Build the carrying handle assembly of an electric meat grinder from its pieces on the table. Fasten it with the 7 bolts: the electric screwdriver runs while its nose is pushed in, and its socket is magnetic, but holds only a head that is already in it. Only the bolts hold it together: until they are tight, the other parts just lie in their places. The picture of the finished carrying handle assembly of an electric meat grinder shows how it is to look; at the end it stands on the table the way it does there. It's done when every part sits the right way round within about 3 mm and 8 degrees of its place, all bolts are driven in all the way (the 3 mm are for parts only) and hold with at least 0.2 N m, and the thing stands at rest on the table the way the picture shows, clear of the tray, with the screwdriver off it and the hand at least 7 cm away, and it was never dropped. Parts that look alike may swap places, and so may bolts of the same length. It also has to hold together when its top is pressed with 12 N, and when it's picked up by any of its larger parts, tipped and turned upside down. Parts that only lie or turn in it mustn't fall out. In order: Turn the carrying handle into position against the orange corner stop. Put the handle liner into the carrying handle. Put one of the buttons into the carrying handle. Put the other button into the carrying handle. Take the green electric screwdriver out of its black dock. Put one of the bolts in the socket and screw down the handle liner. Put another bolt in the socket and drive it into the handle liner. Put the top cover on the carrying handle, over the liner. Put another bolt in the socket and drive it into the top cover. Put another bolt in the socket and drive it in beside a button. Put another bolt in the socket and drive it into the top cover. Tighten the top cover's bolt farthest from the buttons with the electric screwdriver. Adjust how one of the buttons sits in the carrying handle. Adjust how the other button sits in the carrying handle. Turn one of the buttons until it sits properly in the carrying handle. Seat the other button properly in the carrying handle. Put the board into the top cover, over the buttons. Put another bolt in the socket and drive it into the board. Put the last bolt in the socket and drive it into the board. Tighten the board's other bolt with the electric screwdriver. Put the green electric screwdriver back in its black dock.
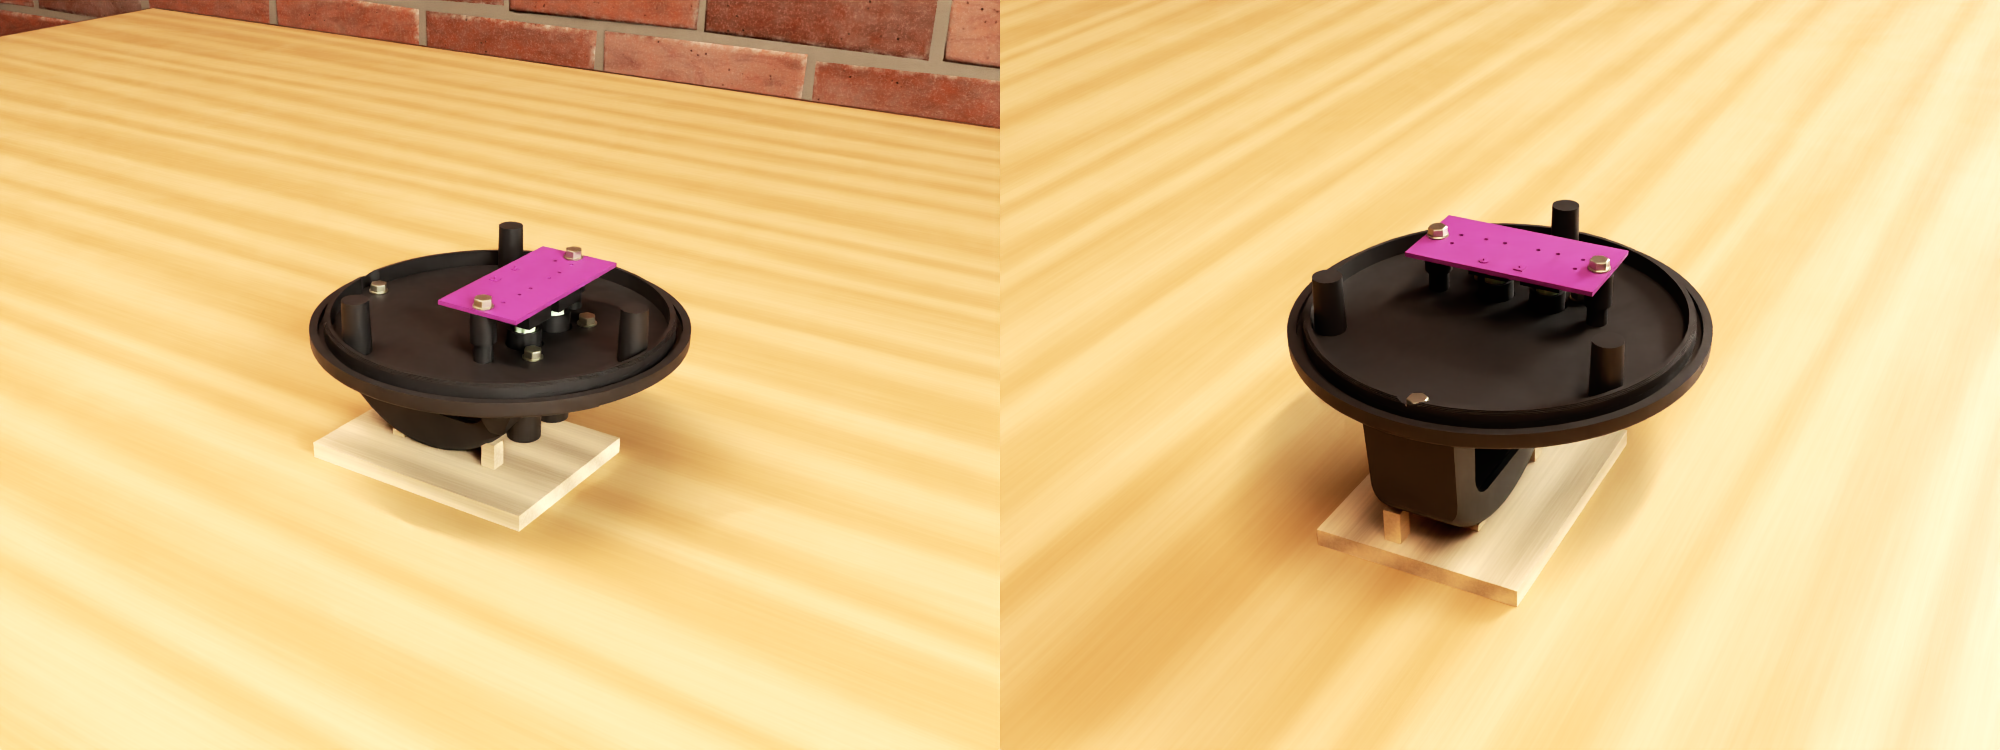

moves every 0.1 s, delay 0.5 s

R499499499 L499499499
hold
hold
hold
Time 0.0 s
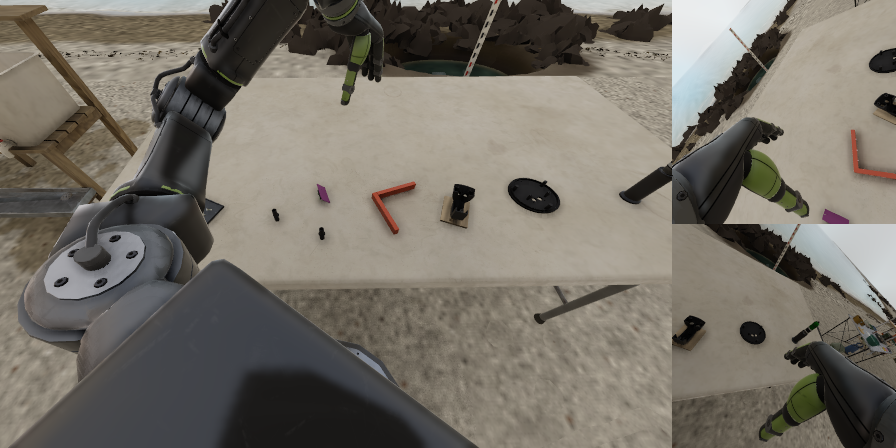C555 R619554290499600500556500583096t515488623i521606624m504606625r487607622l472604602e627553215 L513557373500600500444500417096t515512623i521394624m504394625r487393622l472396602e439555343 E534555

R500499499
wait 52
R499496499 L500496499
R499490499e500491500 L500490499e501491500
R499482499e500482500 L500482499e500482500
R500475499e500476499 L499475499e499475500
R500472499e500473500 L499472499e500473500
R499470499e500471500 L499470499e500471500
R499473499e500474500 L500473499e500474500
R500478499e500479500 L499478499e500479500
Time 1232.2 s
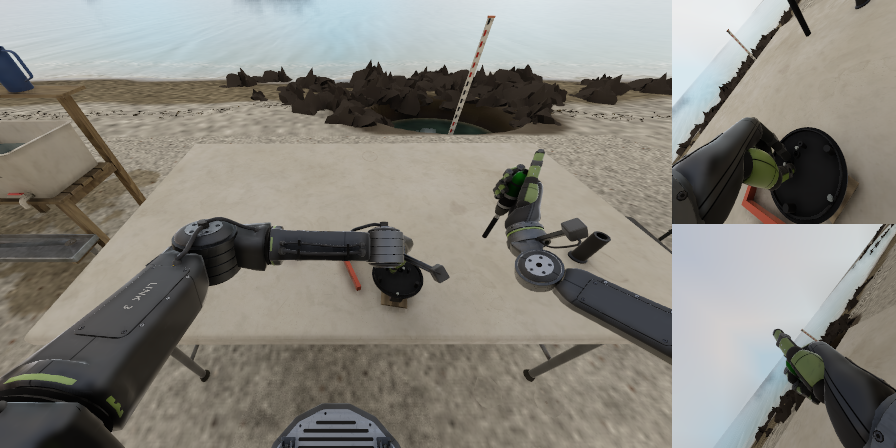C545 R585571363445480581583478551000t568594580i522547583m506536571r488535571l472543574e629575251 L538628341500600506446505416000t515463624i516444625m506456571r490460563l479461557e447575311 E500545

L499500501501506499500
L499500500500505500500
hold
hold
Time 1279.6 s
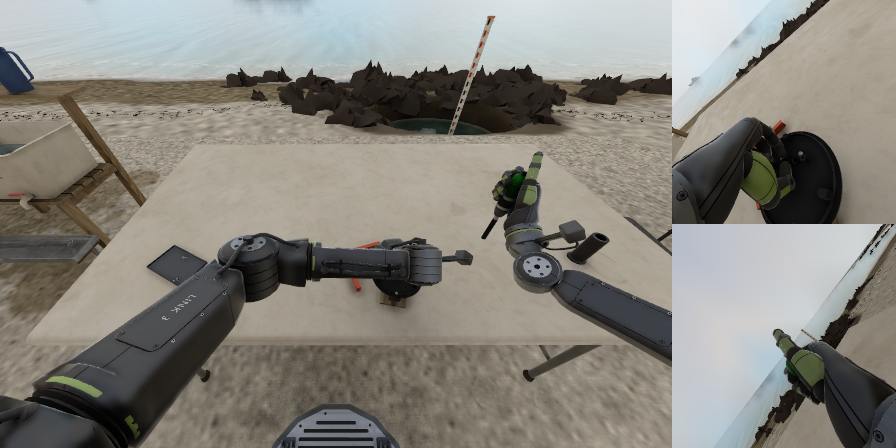C545 R585572363445480581583479551000t568594580i522547583m506536571r488535571l472543574e629575251 L538633342499600507513507401001t518466607i519444608m507455565r490458558l478459552e464580306 E500545

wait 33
L499498499500501500500
L499498499500502500500
L499499499500503500500
L499499499
L499498500500503499500
L499498500500503499500
L499498500500503500500
L499499499500503500500
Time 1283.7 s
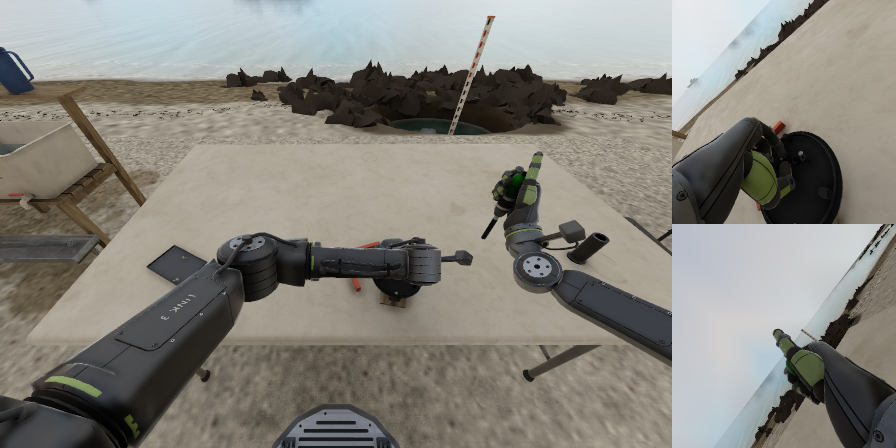C545 R585572363445480581583479551000t568594580i522547583m506536571r488535571l472543574e628575251 L538633342499600507510507401001t518466607i519444608m507455565r490458558l478459552e464580307 E500545

L499499499501503500500
L499499500501503500500
L499499500500502500500
hold
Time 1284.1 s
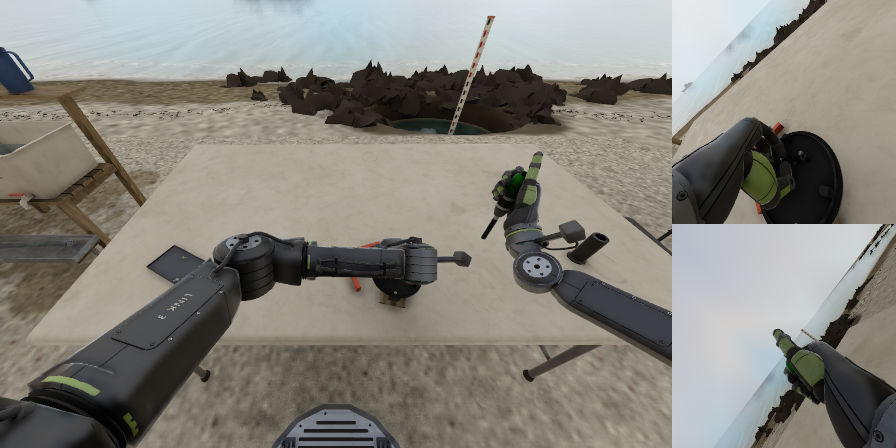C545 R585572363445480581583479551000t568594580i522547583m506536571r488535571l472543574e629575251 L538633342500600507506507400001t518466606i519444608m507455565r490458558l478459552e462580307 E500545

hold
hold
hold
hold
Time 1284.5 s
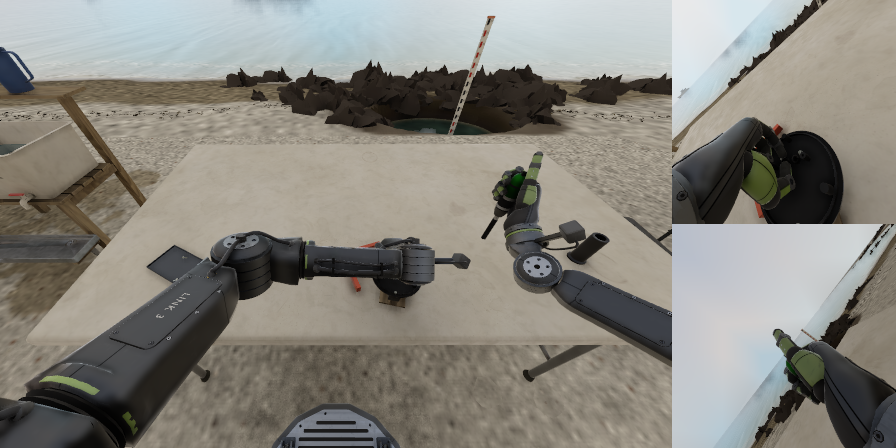C545 R585572363445480581583479551000t568594580i522547583m506536571r488535571l472543574e629575251 L538633343500600507502507400001t518466606i519444608m507455565r490458558l478459552e461580307 E500545

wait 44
L499498499
L499498499500502500500
L499498500500503500500
L499498500500503500500
L499498500500503500500
L499498500500503499500
L498498500500503499500
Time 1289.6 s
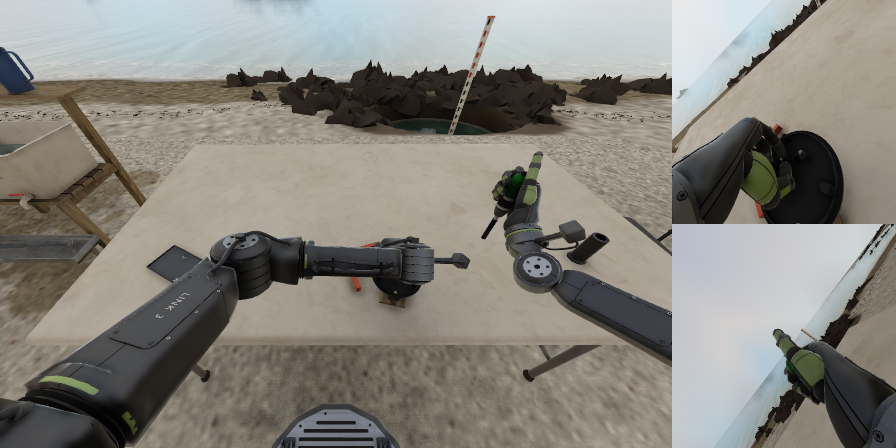C545 R585572363445480581583479551000t568594580i522547583m506536571r488535571l472543574e629575251 L538633343500600507501507400001t518466606i519444608m507455565r490458558l478459552e461580307 E500545

L498498500501503500500
hold
L500499499500501500500
hold
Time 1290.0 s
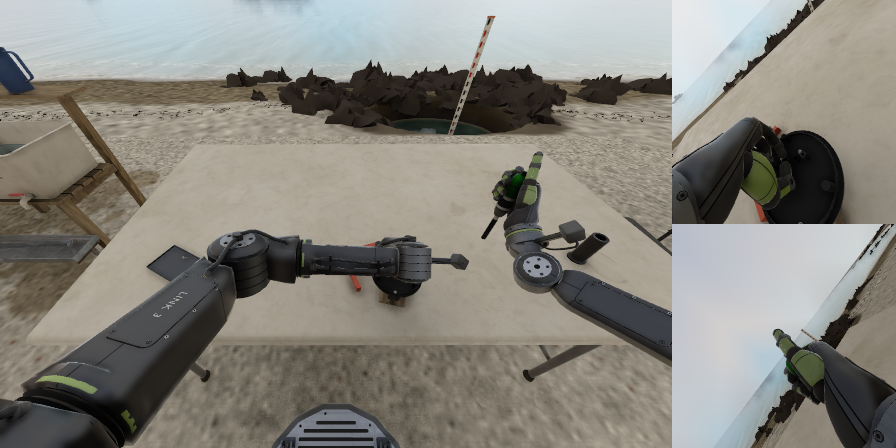C545 R585572363445480581583479551000t568594580i522547583m506536571r488535571l472543574e629575251 L538633343501600507497507400001t518466606i519444608m507455565r490458558l478459552e460579308 E500545

hold
hold
hold
L499498499
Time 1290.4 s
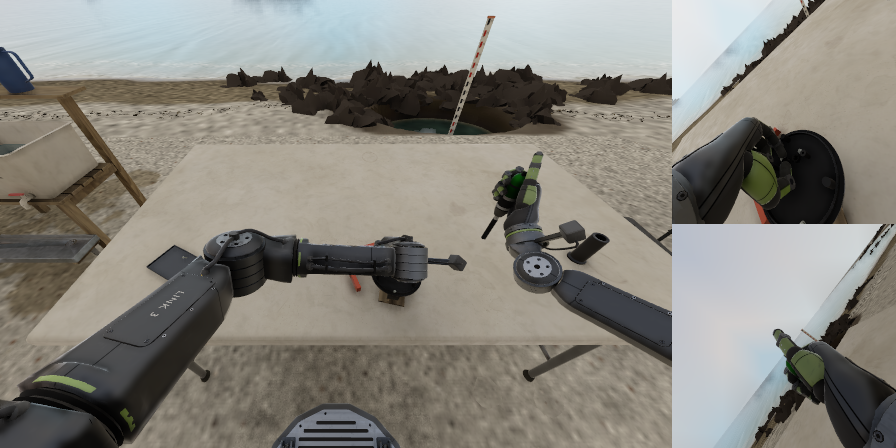C545 R585572363445480581583479551000t568594580i522547583m506536571r488535571l472543574e629575251 L538633343501600507494507400001t518466606i519444608m507455565r490458558l478459552e459579308 E500545

hold
hold
hold
hold
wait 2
